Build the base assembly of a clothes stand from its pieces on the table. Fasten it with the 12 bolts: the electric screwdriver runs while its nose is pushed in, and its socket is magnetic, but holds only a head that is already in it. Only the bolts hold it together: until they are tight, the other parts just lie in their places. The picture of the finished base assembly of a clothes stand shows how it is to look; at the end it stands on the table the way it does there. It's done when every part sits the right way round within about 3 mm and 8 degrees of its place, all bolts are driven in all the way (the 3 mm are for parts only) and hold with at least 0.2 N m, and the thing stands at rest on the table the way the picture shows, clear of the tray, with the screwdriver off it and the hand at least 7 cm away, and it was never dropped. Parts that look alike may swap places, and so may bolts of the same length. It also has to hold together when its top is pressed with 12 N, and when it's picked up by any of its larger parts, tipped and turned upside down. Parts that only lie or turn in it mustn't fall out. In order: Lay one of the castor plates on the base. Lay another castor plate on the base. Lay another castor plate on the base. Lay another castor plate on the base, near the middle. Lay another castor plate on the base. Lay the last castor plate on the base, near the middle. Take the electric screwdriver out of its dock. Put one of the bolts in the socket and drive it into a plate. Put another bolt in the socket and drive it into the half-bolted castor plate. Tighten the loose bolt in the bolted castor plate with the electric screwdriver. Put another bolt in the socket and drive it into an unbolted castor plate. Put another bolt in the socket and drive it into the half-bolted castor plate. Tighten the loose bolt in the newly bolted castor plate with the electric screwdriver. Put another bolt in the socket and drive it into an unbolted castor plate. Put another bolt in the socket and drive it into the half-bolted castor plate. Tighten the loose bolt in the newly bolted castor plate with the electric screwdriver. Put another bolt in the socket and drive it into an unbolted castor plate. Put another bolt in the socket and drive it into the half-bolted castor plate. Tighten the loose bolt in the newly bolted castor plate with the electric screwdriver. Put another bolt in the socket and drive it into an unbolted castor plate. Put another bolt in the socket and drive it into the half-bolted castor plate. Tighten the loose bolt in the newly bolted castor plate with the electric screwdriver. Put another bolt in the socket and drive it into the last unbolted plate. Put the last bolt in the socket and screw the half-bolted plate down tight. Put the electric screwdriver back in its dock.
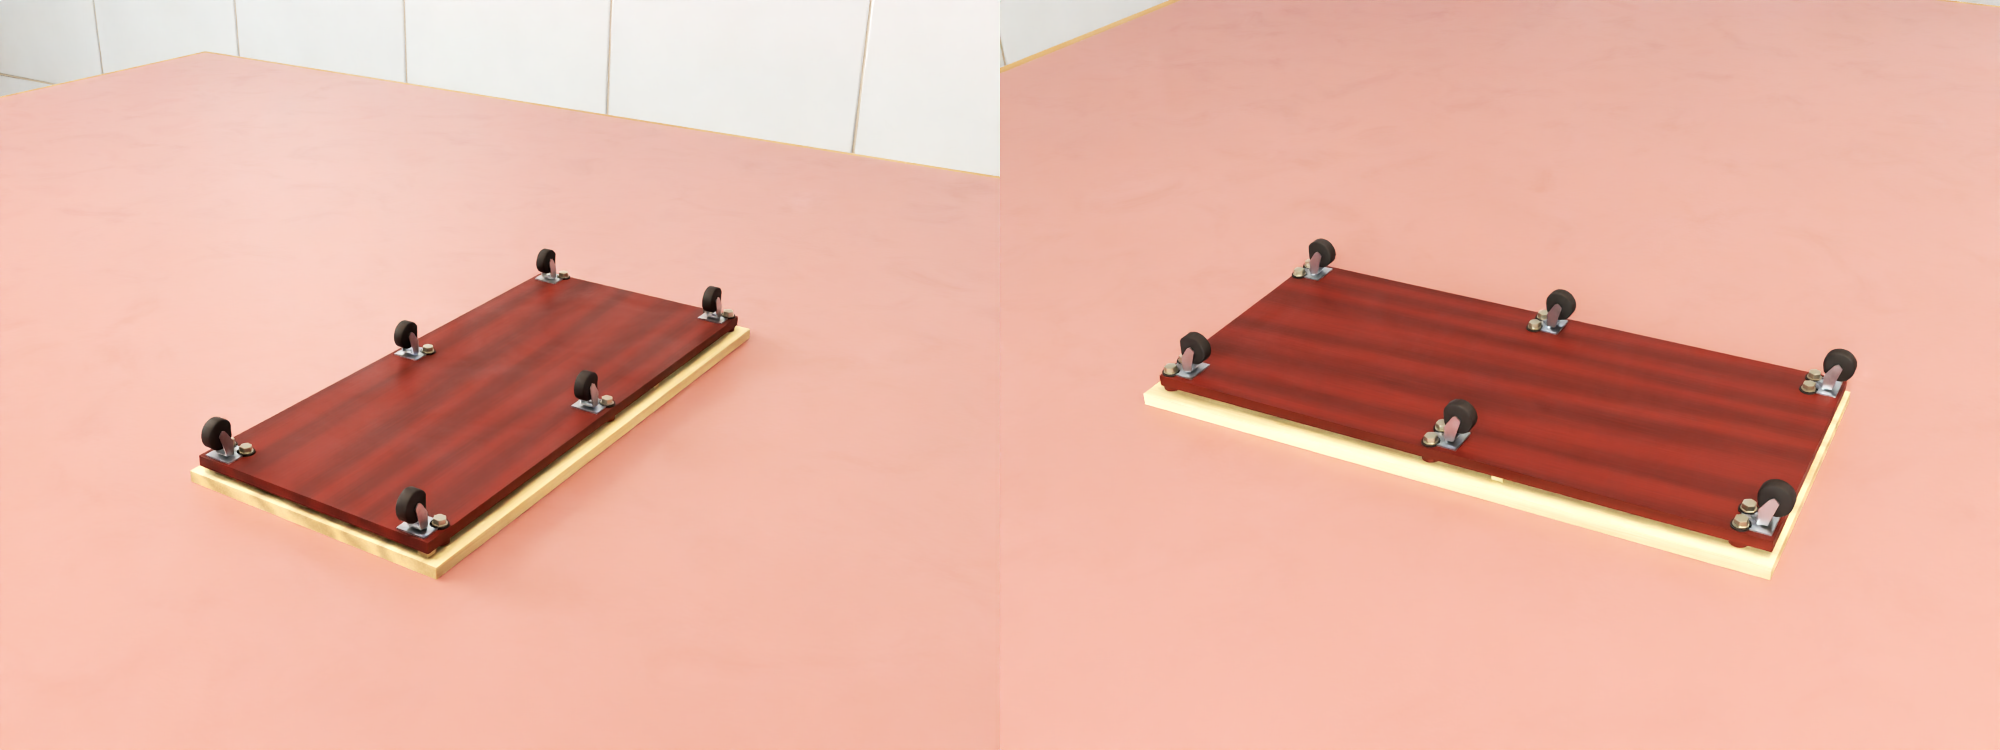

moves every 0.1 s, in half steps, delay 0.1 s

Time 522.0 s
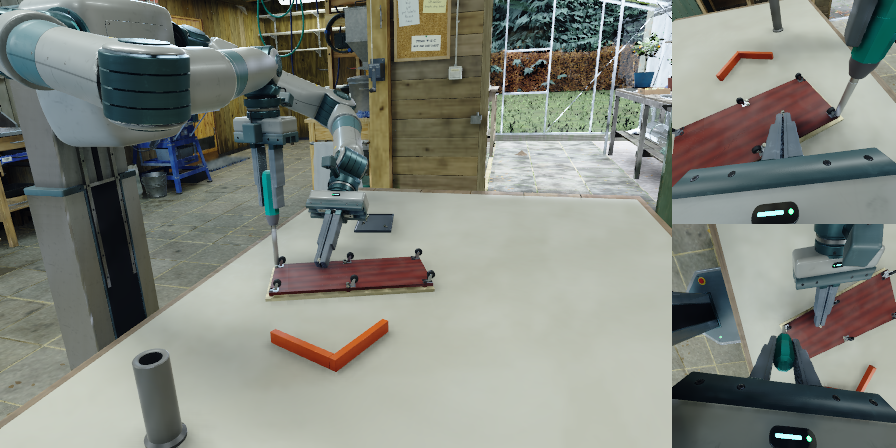C518 R465567480500600500581500442028e443504399 L489597472474561425405500532002e498530603

hold
hold
hold
hold
hold
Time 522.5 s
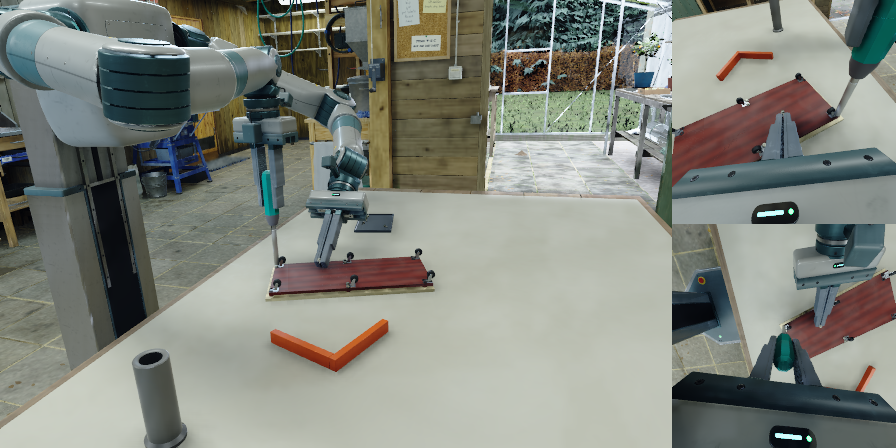C518 R465567480500600500582500442028e443504399 L489597472474561425405500532002e498530603

hold
hold
hold
hold
hold
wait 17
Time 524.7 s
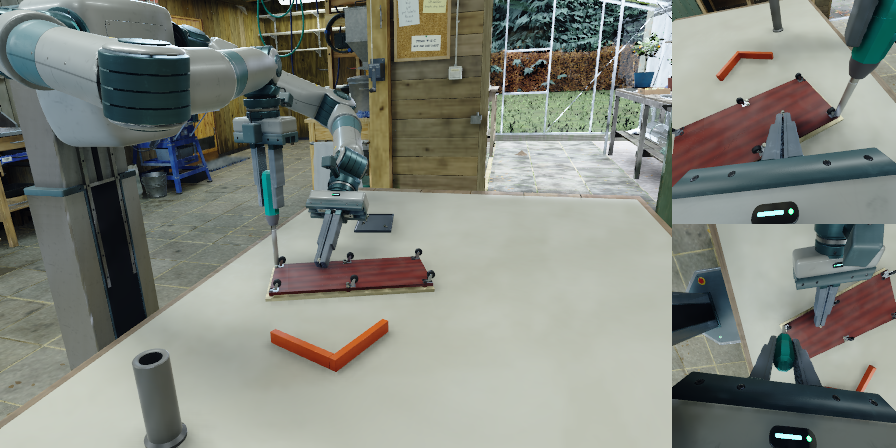C518 R465567480500600500581500442028e443504399 L489597472474561425405500532002e498530603

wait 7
R498502499
R498498499
R498494499
R498494499
R498492499
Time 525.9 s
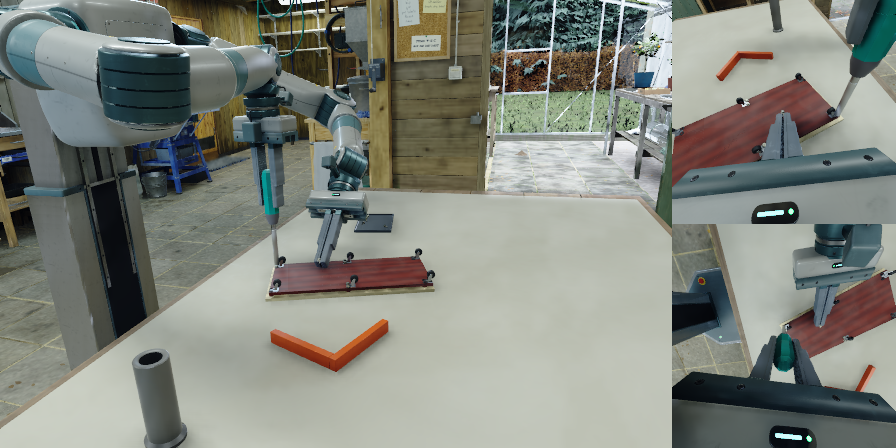C518 R465566480500600500581500442028e443504399 L489597472474561425405500532002e498530603

R498490499
R498484501
R498478501
R498472501
R498466501
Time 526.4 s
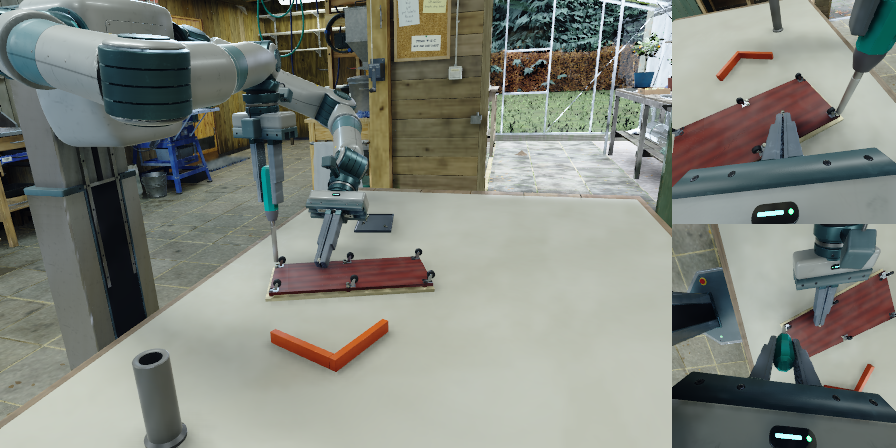C518 R465564480500600500581500442028e443502400 L489597472474561425405500532002e498530603

R505454497 L499500502
R517442490 L502484501500500500500
R545438482 L513468504491500504500
R573442471 L534454506474500509500
R594448465e502458499 L555450510460500515500
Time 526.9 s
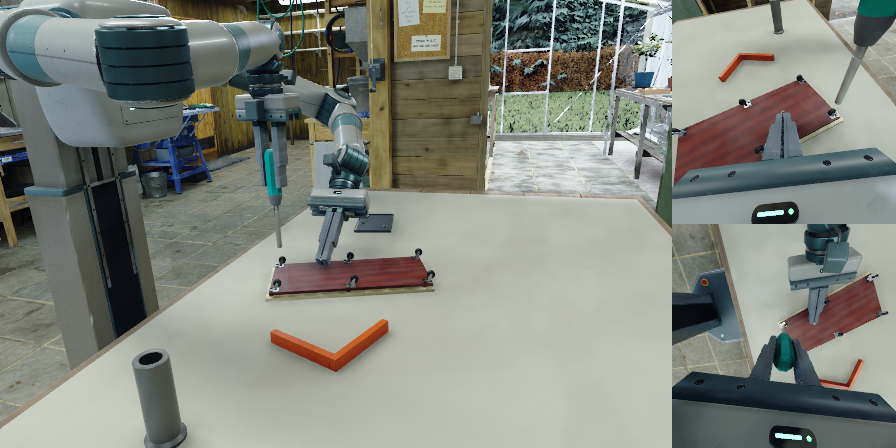C518 R471554478500600500581500442028e444496399 L491593472473558423405500532002e497530605

R602454459 L575456514447500518500e422620531
R605454456 L579460508442498519500
R607456454 L560470495452498515500
R607456454 L535476479466496511500
R598462456 L510484467480498505500
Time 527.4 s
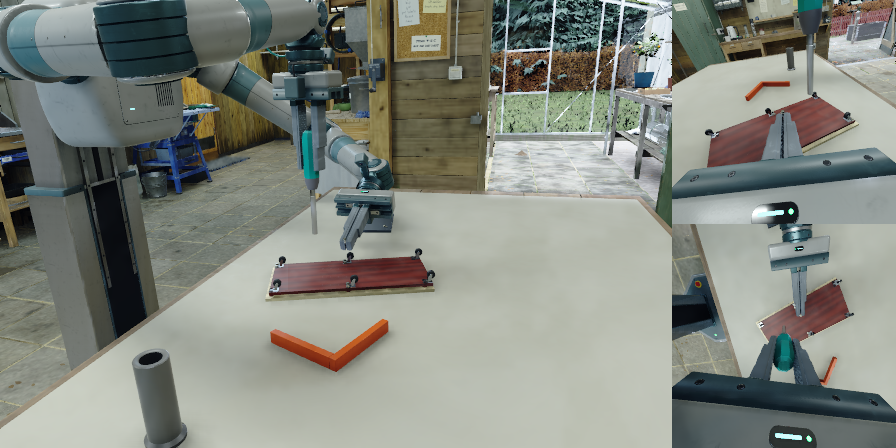C518 R490546471499600500581501442028e445491400 L503587473468530410406499533002e486547608

R578476462 L496492465
R549494475 L489494472
R522510488 L492496479
R507518496 L492496483
R500516500 L494496486
